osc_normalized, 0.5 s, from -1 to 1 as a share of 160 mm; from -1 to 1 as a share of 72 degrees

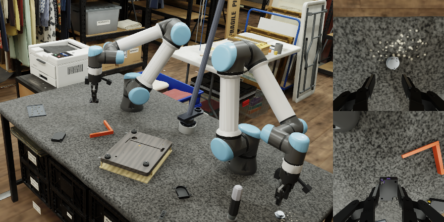R 343 -434 143, 0 -2 -100, 65 76 -1, 37. L 235 716 86, -1 0 -100, 100 0 -1, 57. Camera 1482 1122 1032, -67 -59 -44, -69 72 9

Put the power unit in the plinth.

[0.152, 0.599, 0.044, 0.003, 0.002, 0.531, 1.00, 0.000, 0.000, 0.000, 0.000, 0.000, 0.000, -0.34]
